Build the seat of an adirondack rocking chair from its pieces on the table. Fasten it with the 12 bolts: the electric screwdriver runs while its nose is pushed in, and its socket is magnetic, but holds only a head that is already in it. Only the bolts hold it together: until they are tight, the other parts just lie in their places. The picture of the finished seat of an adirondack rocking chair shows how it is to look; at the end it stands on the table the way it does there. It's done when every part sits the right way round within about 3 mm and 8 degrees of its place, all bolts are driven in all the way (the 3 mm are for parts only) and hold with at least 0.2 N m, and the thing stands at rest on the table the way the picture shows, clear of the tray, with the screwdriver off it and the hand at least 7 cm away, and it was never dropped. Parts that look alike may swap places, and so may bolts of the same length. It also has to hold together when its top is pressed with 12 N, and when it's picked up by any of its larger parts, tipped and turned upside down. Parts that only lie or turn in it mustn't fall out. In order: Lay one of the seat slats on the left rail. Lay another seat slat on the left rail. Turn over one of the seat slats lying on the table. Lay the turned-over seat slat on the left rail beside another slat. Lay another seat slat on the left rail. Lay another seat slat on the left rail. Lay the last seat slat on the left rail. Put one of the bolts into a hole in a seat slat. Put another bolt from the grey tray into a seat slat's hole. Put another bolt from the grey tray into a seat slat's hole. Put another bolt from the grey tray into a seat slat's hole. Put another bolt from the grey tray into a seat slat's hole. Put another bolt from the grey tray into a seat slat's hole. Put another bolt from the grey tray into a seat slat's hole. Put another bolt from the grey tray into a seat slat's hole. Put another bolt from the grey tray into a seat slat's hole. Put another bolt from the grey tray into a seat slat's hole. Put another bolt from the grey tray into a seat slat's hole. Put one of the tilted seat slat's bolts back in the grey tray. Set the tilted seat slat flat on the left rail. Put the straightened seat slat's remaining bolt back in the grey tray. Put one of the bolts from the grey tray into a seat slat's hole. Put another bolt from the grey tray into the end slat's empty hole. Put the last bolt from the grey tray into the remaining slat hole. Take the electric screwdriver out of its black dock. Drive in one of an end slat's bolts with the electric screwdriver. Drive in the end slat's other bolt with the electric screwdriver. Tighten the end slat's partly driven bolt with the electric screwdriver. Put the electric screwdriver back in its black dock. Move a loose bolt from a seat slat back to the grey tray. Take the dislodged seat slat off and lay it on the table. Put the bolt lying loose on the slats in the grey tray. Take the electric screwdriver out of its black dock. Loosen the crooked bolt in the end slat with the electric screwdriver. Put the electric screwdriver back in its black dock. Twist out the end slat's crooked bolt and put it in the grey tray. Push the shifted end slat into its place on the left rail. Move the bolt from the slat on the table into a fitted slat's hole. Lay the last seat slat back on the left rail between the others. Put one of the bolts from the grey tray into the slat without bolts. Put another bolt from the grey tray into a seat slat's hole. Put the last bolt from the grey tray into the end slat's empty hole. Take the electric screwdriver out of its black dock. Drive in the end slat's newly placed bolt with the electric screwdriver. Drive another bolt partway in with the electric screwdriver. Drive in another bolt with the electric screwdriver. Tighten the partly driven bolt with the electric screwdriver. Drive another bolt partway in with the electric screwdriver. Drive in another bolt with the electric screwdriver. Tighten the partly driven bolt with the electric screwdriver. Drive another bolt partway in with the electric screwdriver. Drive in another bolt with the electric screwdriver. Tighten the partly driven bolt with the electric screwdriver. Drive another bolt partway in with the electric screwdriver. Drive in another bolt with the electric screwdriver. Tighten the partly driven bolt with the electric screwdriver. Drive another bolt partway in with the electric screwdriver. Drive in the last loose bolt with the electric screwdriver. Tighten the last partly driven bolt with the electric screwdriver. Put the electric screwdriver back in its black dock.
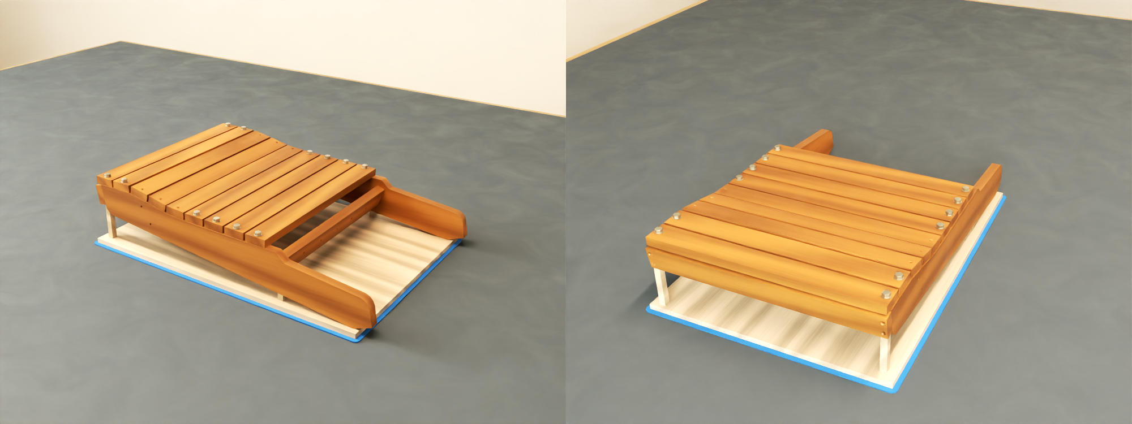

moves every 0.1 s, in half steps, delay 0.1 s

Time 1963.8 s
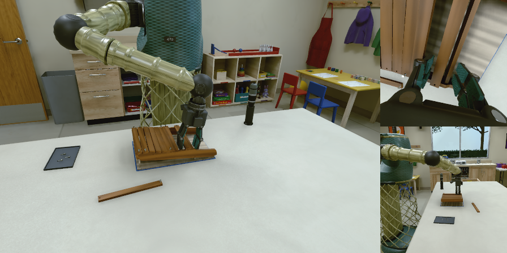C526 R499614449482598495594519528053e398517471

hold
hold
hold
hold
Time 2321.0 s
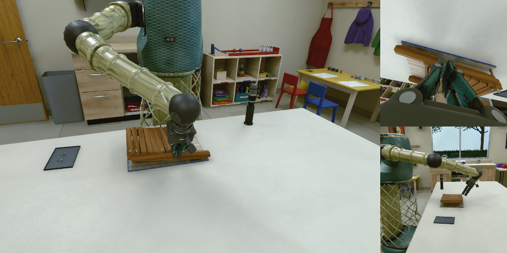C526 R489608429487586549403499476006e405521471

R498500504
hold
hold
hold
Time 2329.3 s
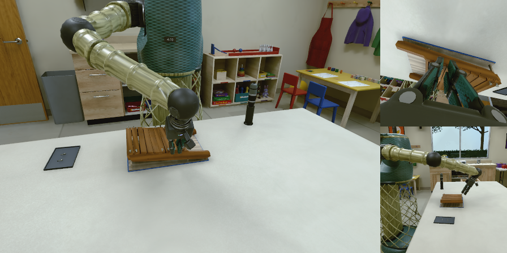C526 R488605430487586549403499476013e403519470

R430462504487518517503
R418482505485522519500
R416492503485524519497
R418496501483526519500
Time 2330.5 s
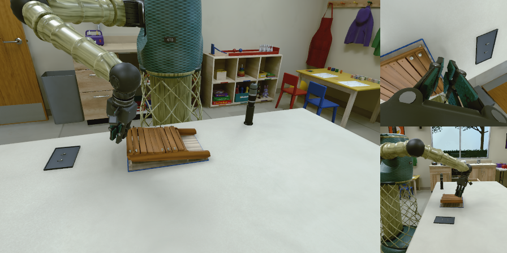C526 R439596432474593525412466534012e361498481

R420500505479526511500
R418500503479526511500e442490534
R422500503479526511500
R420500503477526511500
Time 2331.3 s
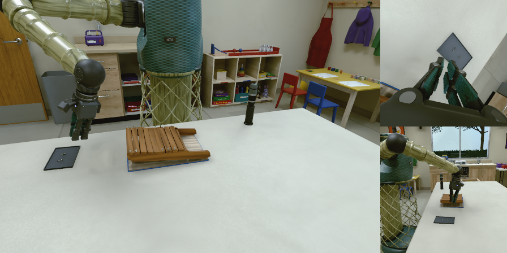C526 R402596434464593504441474577012e337492496

R418506505474528508500
R424516505474526506500
R432532504474526504500
R444554503478522503500e472530526
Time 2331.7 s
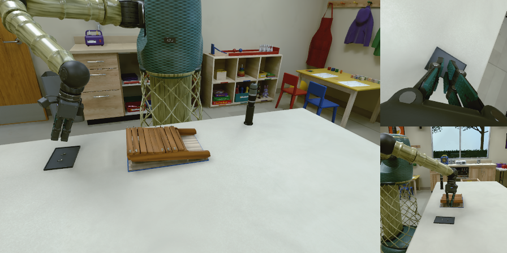C526 R385599435460592494459488590012e326493506

R458572503482518503500
R476570501488510503500
R492552500494504500500
R500528502
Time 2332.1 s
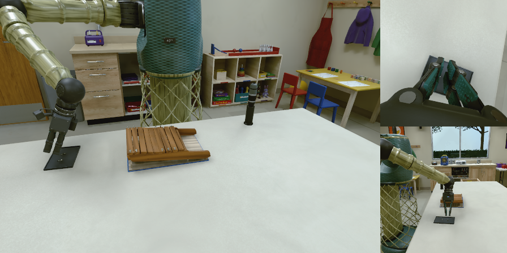C526 R377613435458590489470497595012e322499509

R502510502
hold
hold
hold
hold
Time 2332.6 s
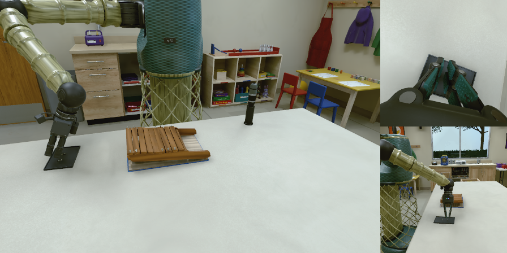C526 R377615435458590489470498595012e323501508

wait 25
R502500500498500506500
R504502500495500518500
R508504502492500527500
R510506503490500531500
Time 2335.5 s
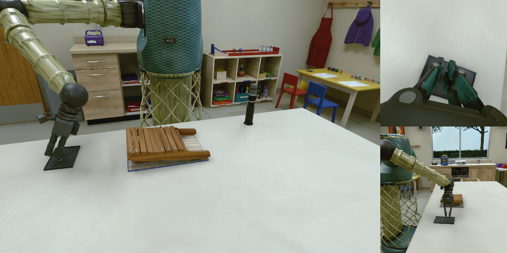C526 R377616435453587487470498595012e325501506

R510506503490500533500
R508508503492500531500
R510508503492500531500
R508508503490500529500e548518465
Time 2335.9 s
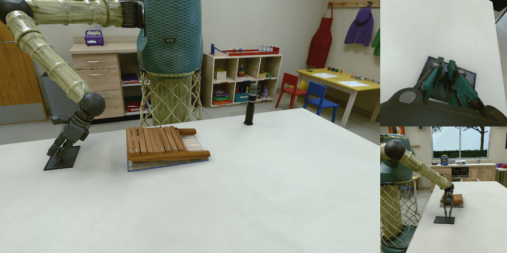C526 R378617435437575482470498595012e335502497

R506506502491500523500
R504506502
R502502500
R500506502
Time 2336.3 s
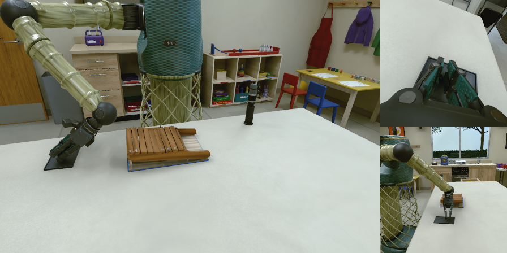C526 R380619436424562478471498596012e343505491

R500504500
hold
hold
R500502500500500500488
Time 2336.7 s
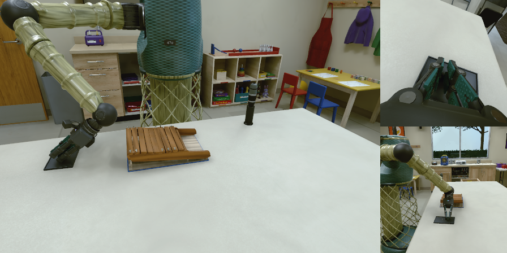C526 R380620436424562478471498596012e343505491

hold
hold
hold
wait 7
R500490502
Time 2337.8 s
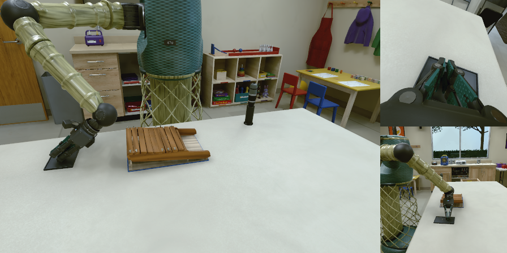C526 R380620436424561478471498596006e343505491

R502470502
R506442504498502496500
R510418507492504493500
R525414518481510483500e456462535
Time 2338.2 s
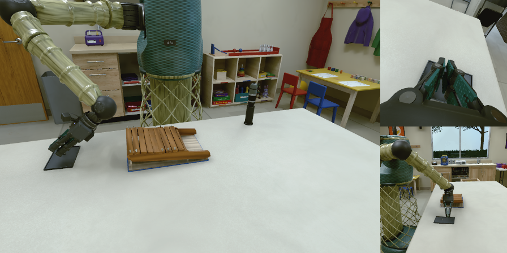C526 R380611436425563478471500596006e341501493

R546420529470516472500
R565440540464522464500
R579466549464524462500
R590486555466526462500e485522511
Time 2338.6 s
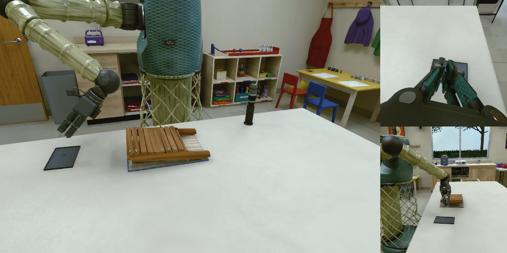C526 R391596443437572471487527595006e332495500

R594498556467526460500
R594502558469528458500
R592502558473528456500
R594502558475530453500e500540498
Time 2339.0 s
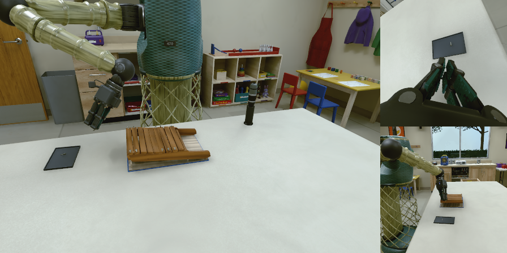C526 R411595455453580463516549586006e331500501

R594502556477530453500
R592502558479530453500
R594504558481532453500e513548491
R594500558485532453500
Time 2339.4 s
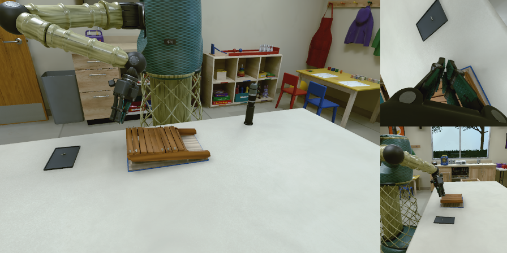C526 R428595466470586458547551572006e332507500

R594502558487532453500
R594504560489532451500
R594500558491532450500e527566484
R594504558495532450500
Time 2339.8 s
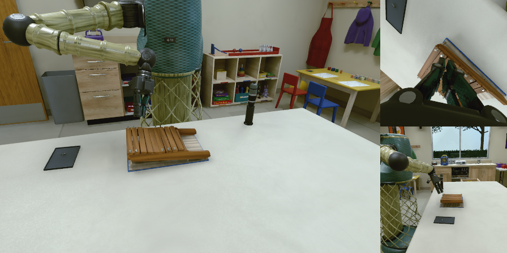C526 R450595480492588454581533549006e337518497

R594510558497532450500
R583522549500526460500
R565548540500516474500
R540556526499506484500e524566501
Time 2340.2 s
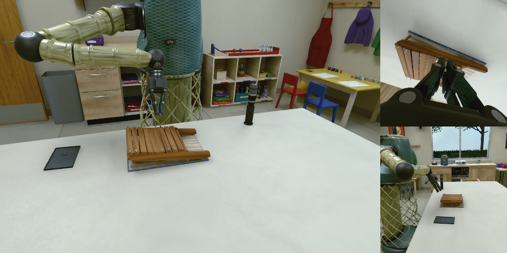C526 R468598491510587452595506530006e345533493

R517550511500502494500
R504532504
R502514502
hold
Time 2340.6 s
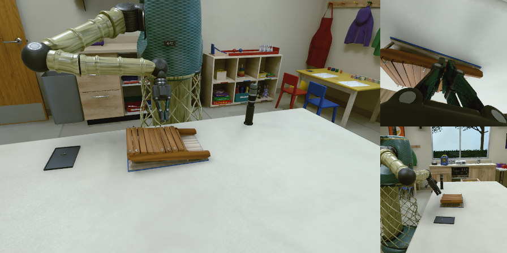C526 R472607493512587451596502528006e349542493

hold
hold
hold
hold
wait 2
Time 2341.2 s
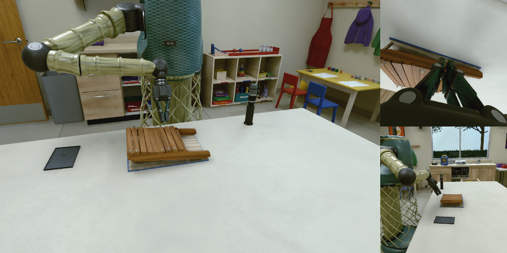C526 R472607493512587452596502528006e349543493

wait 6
R500500498
R501500490
R505502486
R505502486
R503502488
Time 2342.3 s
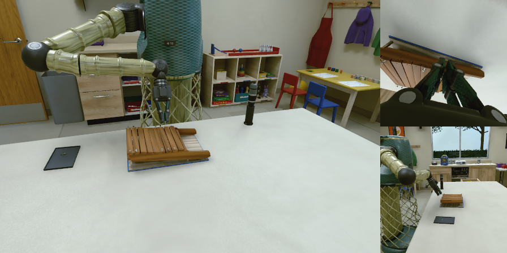C526 R472608492512587452596502528006e349542493

R503502490
R504502494
R502502496
hold
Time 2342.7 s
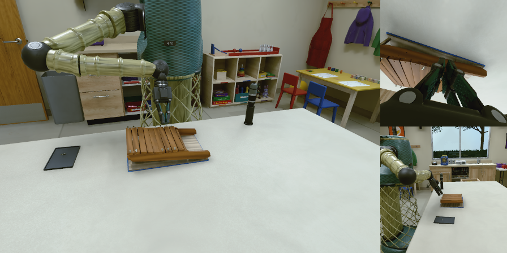C526 R473608489512587452596502528006e349542493

hold
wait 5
R502502502
hold
R502504500
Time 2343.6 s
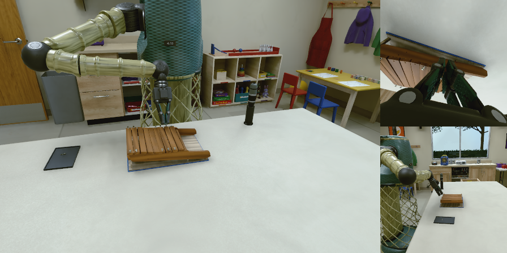C526 R473608489512587452596502528006e349542493

hold
R500504500
R500506500
R500500500
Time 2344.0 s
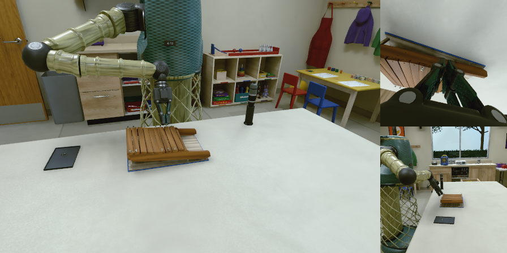C526 R473609489513586451596502528006e349542493

hold
hold
hold
hold
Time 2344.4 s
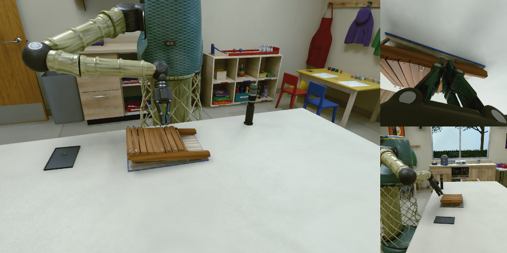C526 R473609489512587452596502528006e349542493

hold
hold
hold
R500498500
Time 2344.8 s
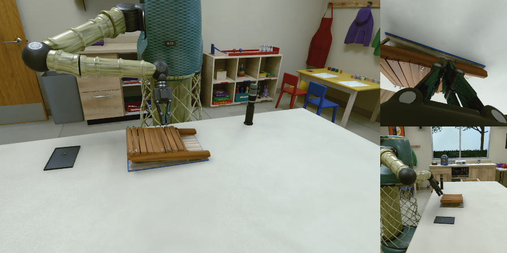C526 R473609489512587452596502528006e349542493

hold
hold
R498500500
hold
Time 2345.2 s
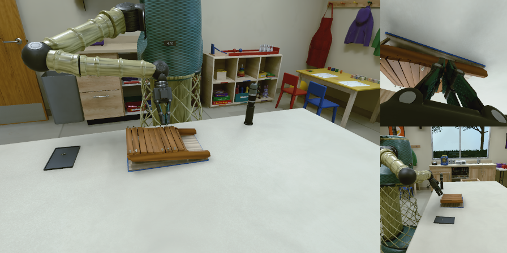C526 R473609489512587452596502528006e349542493

hold
R502502500
R502502498
R504500500
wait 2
